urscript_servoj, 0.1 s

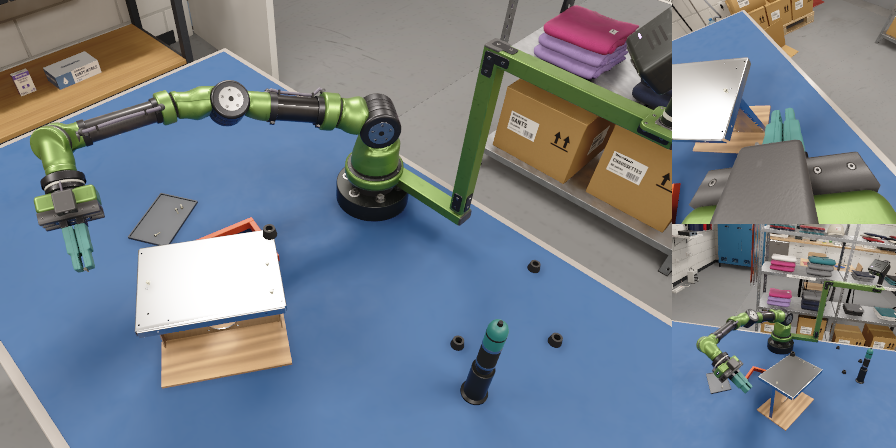R joints 37 71 50 30 -18 98 -117, 621 -86 199, 33 79 -52, 92 -39 1, 6. Camera 737 625 913, -49 -49 -72, -72 70 1
servoj([0.6381, 1.2420, 0.8766, 0.5185, -0.3204, 1.7176, -2.0397])
rq_move(238)

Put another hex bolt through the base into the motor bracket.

servoj([0.6267, 1.2534, 0.9387, 0.5773, -0.2635, 1.7432, -2.0999])
rq_move(255)
